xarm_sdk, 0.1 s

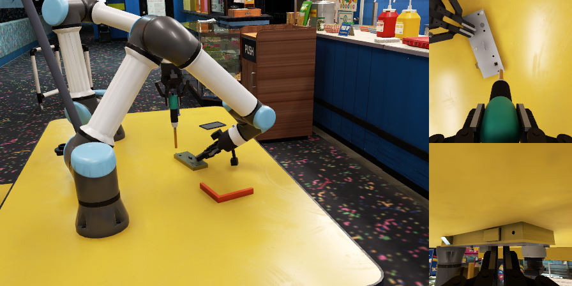R 422 -47 38, -76 37 -54, -44 -90 0, 6. L 336 57 240, 0 0 -100, -100 0 0, 34. Camera 168 -1568 618, 19 93 -32, 98 -21 -3
right.set_servo_cartesian([421.8, -47.2, 38.3, -179.6, 57.2, -25.6])
right.set_gripper_position(55)
left.set_servo_cartesian([335.9, 56.7, 239.8, -179.8, -0.1, -90.0])
left.set_gripper_position(340)

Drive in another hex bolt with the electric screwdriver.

right.set_servo_cartesian([421.6, -47.2, 34.6, -179.5, 56.8, -25.5])
right.set_gripper_position(78)
left.set_servo_cartesian([335.9, 56.6, 240.7, -179.7, -0.2, -90.0])
left.set_gripper_position(243)
